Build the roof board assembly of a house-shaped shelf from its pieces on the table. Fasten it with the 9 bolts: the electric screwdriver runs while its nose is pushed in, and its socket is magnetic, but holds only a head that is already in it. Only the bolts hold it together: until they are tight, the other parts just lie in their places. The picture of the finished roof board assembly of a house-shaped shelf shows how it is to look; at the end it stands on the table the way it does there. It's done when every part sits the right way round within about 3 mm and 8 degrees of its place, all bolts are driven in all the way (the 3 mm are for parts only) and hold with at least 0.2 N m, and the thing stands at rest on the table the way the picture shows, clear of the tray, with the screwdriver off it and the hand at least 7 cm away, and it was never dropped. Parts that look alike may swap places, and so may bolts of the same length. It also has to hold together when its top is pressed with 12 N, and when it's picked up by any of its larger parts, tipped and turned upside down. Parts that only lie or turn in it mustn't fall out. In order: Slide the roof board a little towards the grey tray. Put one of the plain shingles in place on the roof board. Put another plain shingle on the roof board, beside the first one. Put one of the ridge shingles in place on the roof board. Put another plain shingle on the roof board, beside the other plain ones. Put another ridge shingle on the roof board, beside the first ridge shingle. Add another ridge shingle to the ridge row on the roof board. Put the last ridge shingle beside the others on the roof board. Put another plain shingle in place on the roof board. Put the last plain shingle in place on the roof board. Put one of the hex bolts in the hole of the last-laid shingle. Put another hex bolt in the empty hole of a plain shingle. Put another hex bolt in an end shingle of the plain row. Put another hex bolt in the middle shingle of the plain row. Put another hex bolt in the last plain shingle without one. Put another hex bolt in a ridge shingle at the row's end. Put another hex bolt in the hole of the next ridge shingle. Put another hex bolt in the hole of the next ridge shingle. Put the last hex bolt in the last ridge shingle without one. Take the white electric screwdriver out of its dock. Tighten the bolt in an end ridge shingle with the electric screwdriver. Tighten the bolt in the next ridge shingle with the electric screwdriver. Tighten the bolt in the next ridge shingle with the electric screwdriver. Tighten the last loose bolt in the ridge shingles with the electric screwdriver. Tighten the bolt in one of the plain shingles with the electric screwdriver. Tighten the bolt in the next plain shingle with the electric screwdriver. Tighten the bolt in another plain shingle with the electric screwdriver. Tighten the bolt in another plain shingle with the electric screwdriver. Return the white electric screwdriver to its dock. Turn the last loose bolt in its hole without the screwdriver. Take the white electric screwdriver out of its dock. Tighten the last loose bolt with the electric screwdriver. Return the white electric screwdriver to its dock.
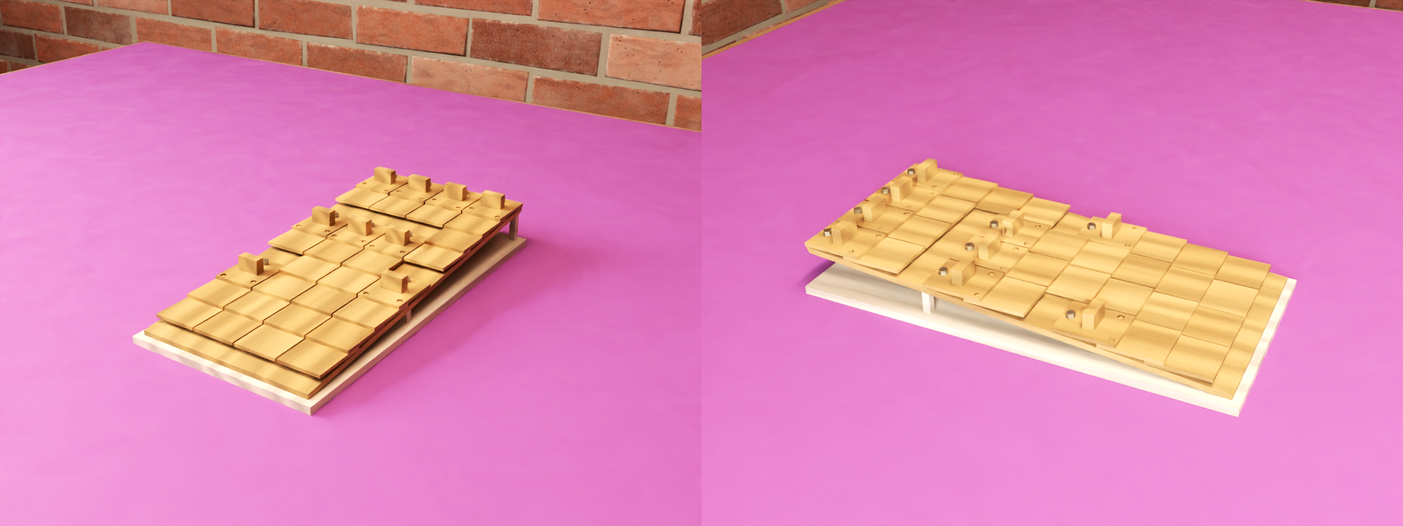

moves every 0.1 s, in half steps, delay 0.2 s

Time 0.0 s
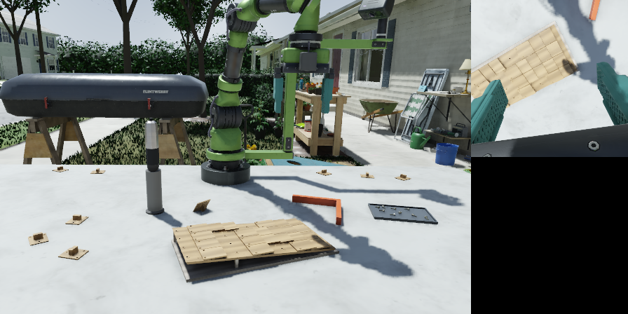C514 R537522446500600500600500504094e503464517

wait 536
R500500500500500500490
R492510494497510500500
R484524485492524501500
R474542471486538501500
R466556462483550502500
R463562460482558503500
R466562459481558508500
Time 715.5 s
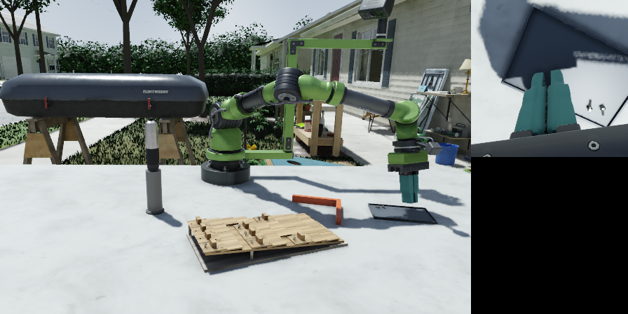C514 R615583470508598481407500463006e535509483

R487500497500562500500
R484500497500562500500
R484500497500564500500
R487500497500564500500
R487500497500562500500
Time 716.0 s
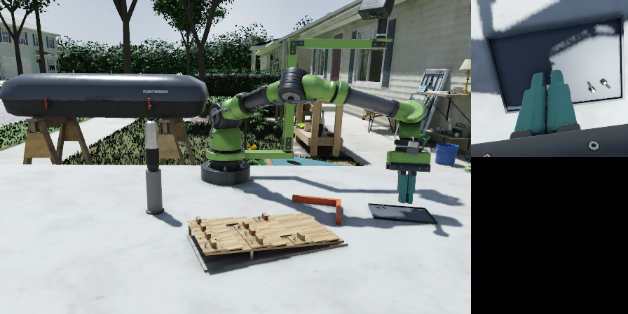C514 R612582469497598479401500516006e538509486

R487500497500562500500e510512503
R487500500500562500500
R487500500500562500500
R487500500500564500500
R490502500502564501500
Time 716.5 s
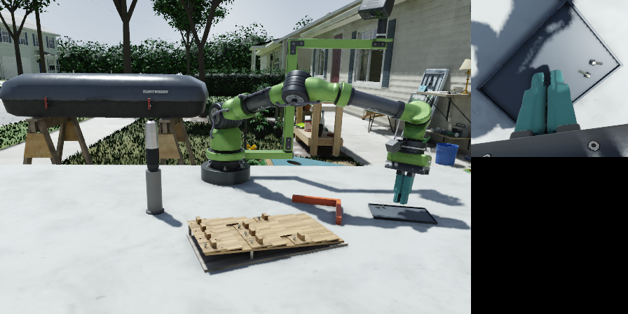C514 R608582468485598486431500573006e540511487

R492500501502562501500e504514498
R490500502500562500500
R489500501500564500500
R489498501500564500500
R490500500500562500500
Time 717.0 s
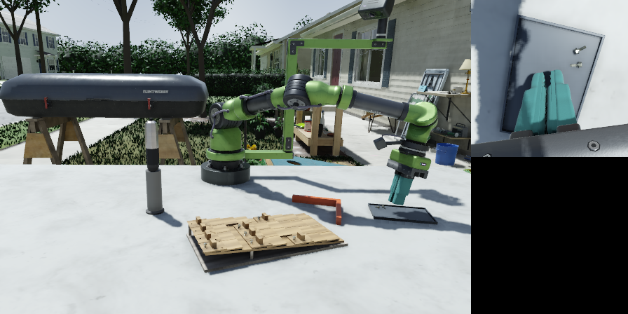C514 R605583469480598497485500599006e542513488

R492500501500562500500e492510488
R492502501500562500500
R493502499500564500500
R493500499500564500500
R493500499500562500500
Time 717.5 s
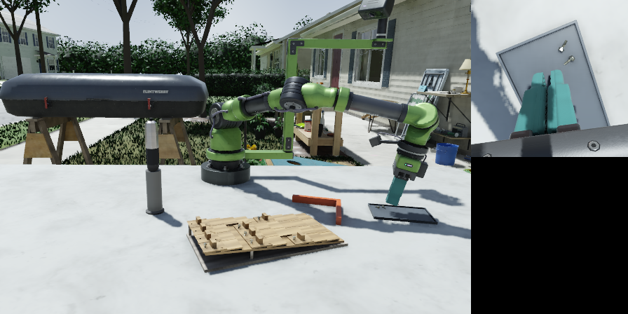C514 R602583469482598509543500590006e539515485

R496498499500562500500
R496498499500564500500e475504480
R496500499500564500500
R494502498500564500500
R494498498500564500500
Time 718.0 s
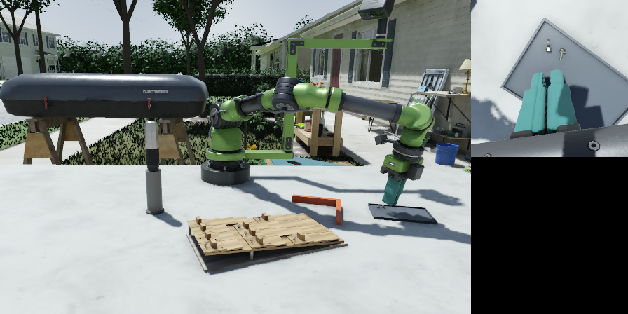C514 R601582468490598518586500551006e534515481

R495498496500564500500
R497500495500562500500e467502481
R495500496501562498500
R494502495501564498500
R495500493500564500500
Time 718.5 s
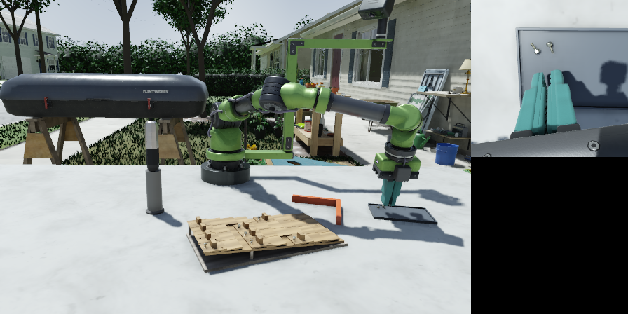C514 R599582467501598521600500494006e525514476

R497498495502562501500
R495498496500560500500e472496490
R494504495500554500500
R495510493500544500500
R498518496500528500500
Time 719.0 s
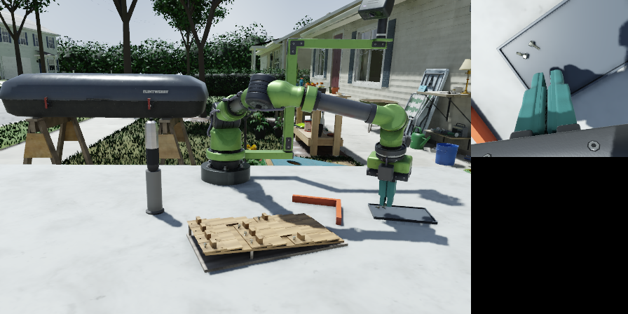C514 R598582466513598516580500440006e517513473

R498524499
R500524500
R502520501
hold
hold
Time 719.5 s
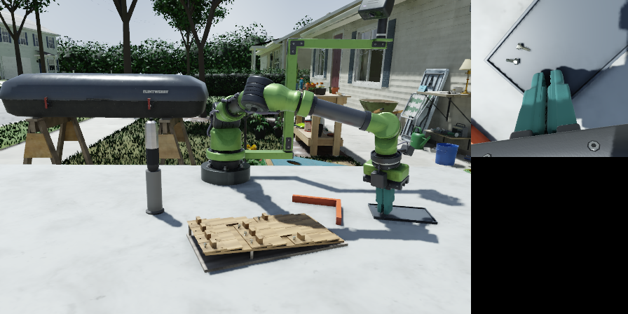C514 R598588466515598514569500428006e514514471

hold
hold
hold
R500500500500500500505
hold
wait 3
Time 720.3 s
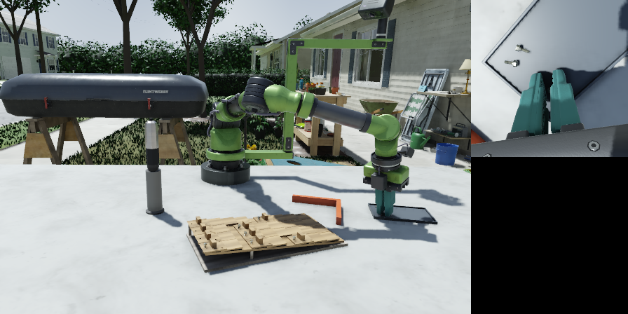C514 R598588466515598514569500428011e514515471

R497492497499500502500
R495486496495500506500
R489490488486500514500
R483498483479500522500
R484500485474500528500e545478527
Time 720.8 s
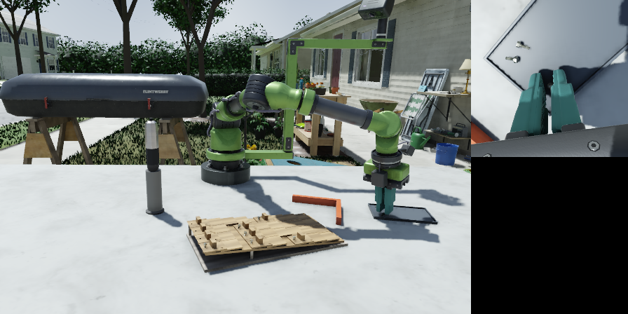C514 R597587465512599511569500428011e515513472

R490498490469502532500
R495496496467502535500
R500494497467500535500
R500496500469500534500
R502496501468502533500
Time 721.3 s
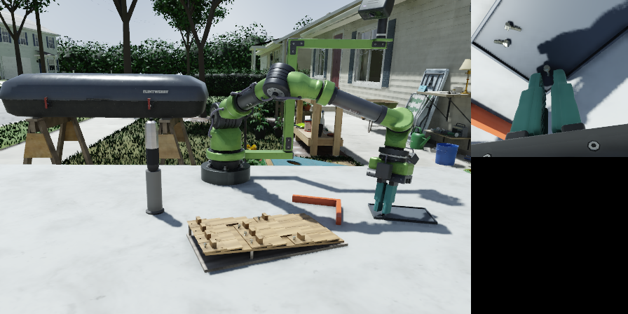C514 R594586462484598485569500427011e528507480

R502496501468502533500
R502496501469500534500
R502496501469500534500
R500496503472500531500
R500496503476500527500
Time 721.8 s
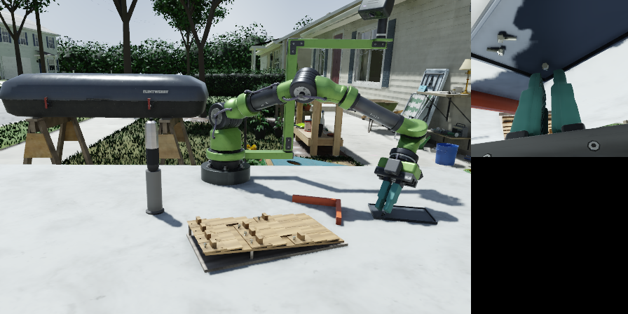C514 R594585462455579459568500427011e547509495

R499498502481500520500
R500504500487500513500
R501510498493500505500
R501508498497500503500
hold
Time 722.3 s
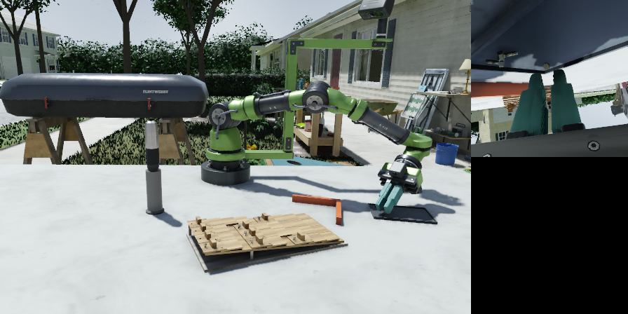C514 R594585462442561446568500426011e558518507

hold
hold
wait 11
R500504500
R500506500
R500506500
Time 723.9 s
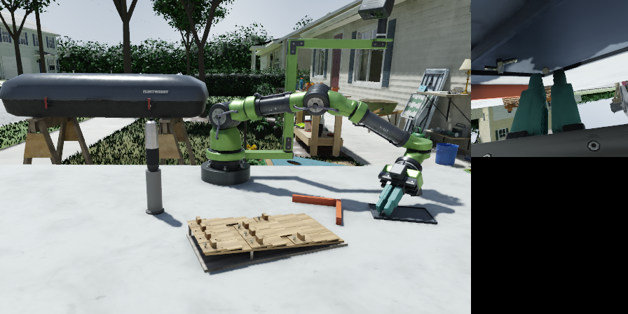C514 R595586462441560446568500426011e559519507

R502504501
hold
R499502502
R499502502500500500495
hold
R500502500
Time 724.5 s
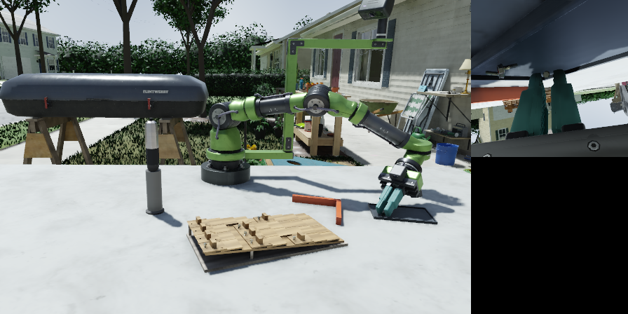C514 R595586462441560446568500426011e559520508

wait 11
R500500500
R499488502
R500470503
R500442500e488462498
R491422498501500498500
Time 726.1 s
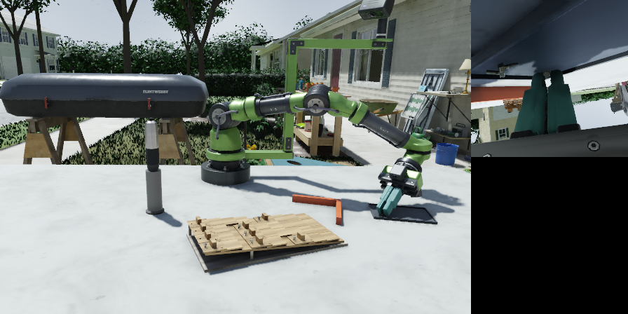C514 R595586463441560446568500426006e559519508

R461426491506504492500
R430442484513506487500
R410464481515508484500
R403480480515508481500e393424444
R400488480516510480500
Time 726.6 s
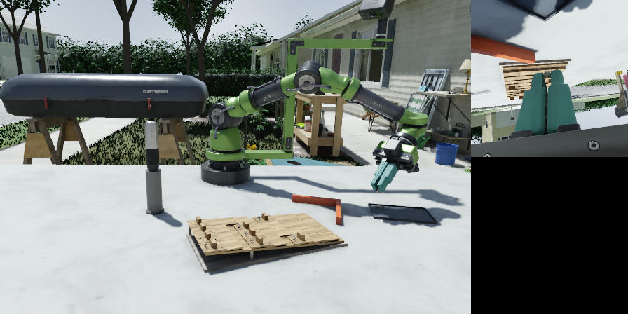C514 R587569461443566450566500425006e549501503

R400490480518510478500
R400490480516508480500
R401490482516508480500e388456489
R404494478516510480500
R403498473516510480500
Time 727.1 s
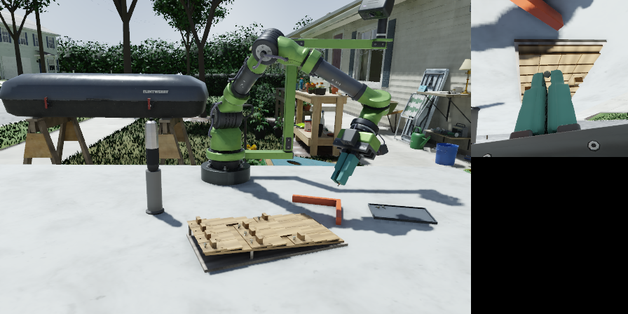C514 R560565455454582465561499420006e518483492

R404498468515508479500
R408498464515508479500e406486511
R410500458515510479500
R414502453515510479500
R414502450513508477500
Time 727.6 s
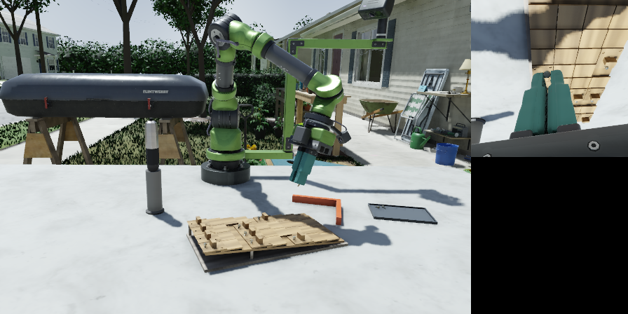C514 R534564448470593480554500416006e491475494

R415504449512508479500e426520496
R417506443512508479500
R423508437512508479500
R422514434511508478500
R422516434511508478500
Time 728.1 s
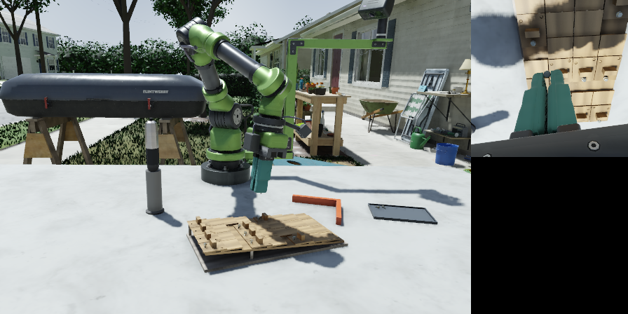C514 R511564434490599494547500412006e471479493

R419516431511508478500e457562467
R422516431509508479500
R430518440508506481500
R447518454505504484500
R469526472503504490500
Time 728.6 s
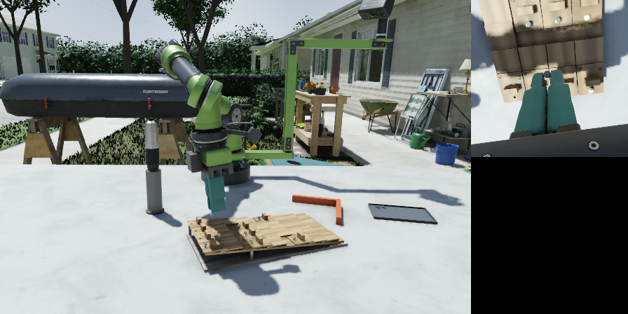C514 R490568416511599505540500408006e459495485

R487534487
R497526495
R500514500
R502506501
R500506500
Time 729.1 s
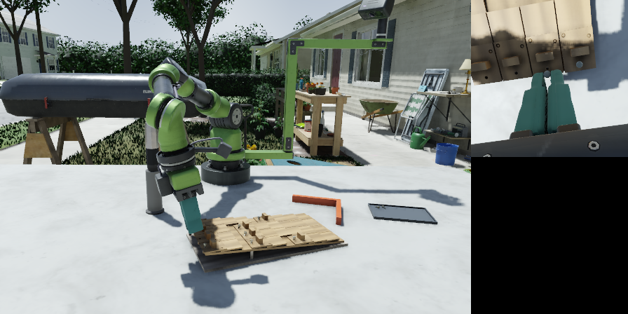C514 R482575409519598508538500407006e458504480

R500504500
hold
hold
hold
hold
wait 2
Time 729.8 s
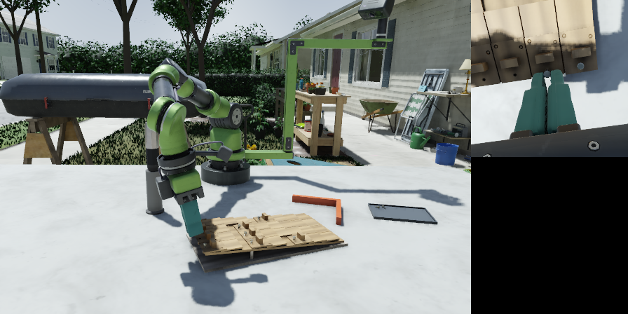C514 R482576409519598507538500407006e458505480

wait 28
R502502501
R502506501
R502510501
R502512501
R500510500
R498508499
R497506500
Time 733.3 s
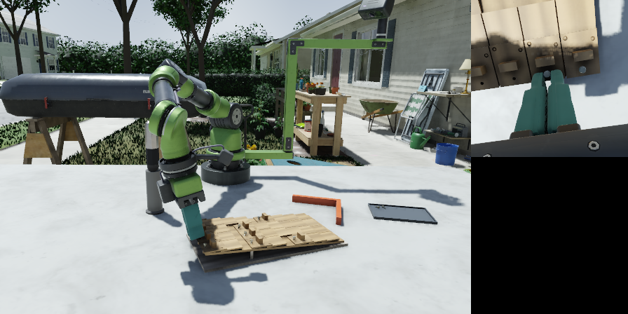C514 R482579409519598508538500407006e457505480

R499506502
R500506500
hold
hold
hold
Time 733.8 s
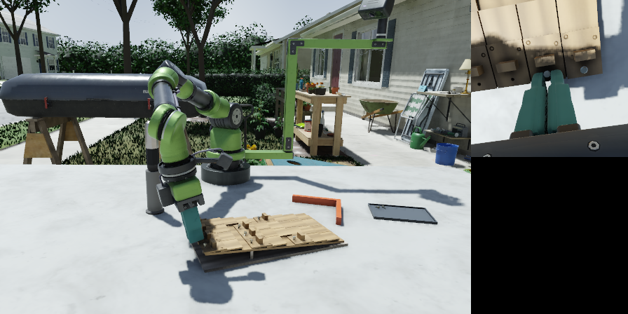C514 R482580409519598507538500407006e457506479

hold
hold
hold
hold
hold
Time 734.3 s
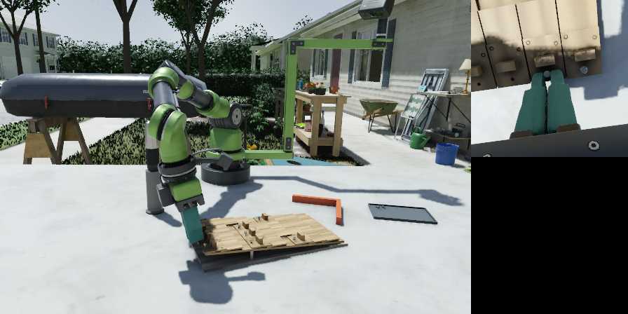C514 R482580409519598508538500407006e457506479

hold
hold
hold
hold
hold
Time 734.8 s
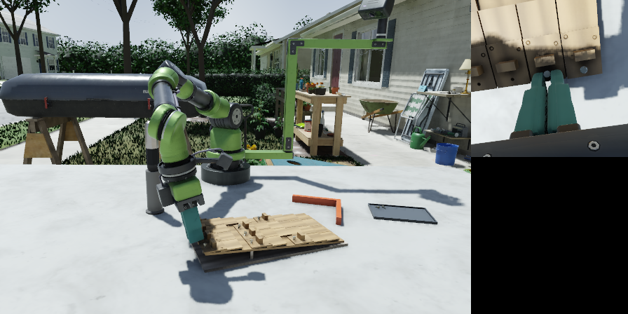C514 R482580409519598508538500407006e457506479

hold
hold
hold
hold
hold
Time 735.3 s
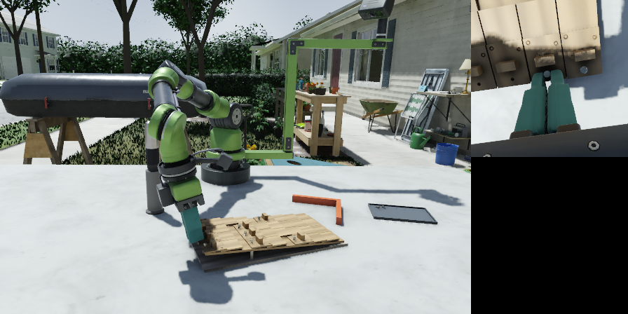C514 R482580409519598507538500407006e457506479

hold
hold
hold
hold
hold
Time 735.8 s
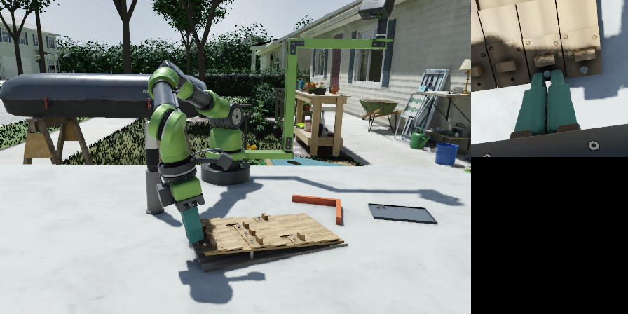C514 R482580409519598507538500407006e457506479

hold
hold
hold
hold
hold
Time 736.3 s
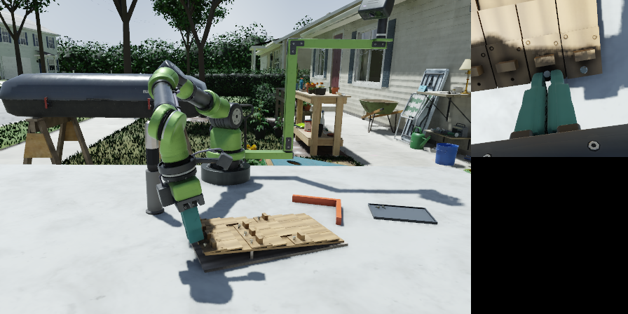C514 R482580409519598507538500407006e457506479

hold
hold
hold
hold
hold
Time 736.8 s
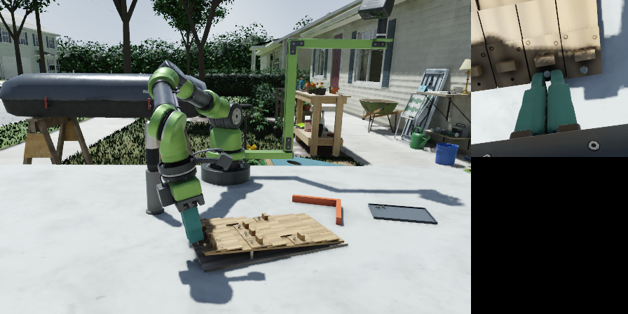C514 R482580409519598507538500407006e457506479

hold
hold
hold
hold
R500502500500500500506
hold
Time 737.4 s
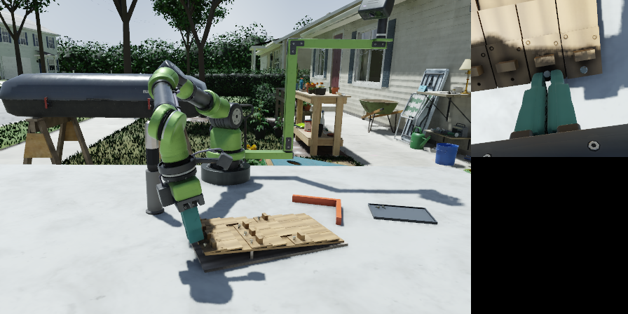C514 R482580409519598507538500407006e457506479

hold
R500502497
hold
R500500500
hold
